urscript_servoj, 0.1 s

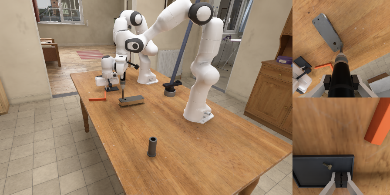R joints 16 23 -5 150 14 7 -89, 468 -300 16, 0 0 -100, 100 -6 0, 3. L joints 23 0 15 131 0 49 -176, 465 40 251, 0 0 -100, 56 83 0, 37. Camera 879 1028 630, -47 -76 -45, -87 50 6
servoj([0.2799, 0.3953, -0.0803, 2.6251, 0.2461, 0.1291, -1.5447]) # right
rq_move(247) # right
servoj([0.4085, 0.0076, 0.2591, 2.2826, 0.0016, 0.8530, -3.0736]) # left
rq_move(137) # left

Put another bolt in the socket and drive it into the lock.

servoj([0.2854, 0.3884, -0.0848, 2.6269, 0.2457, 0.1343, -1.5386]) # right
rq_move(254) # right
servoj([0.4085, 0.0055, 0.2591, 2.2816, 0.0023, 0.8558, -3.0741]) # left
rq_move(169) # left
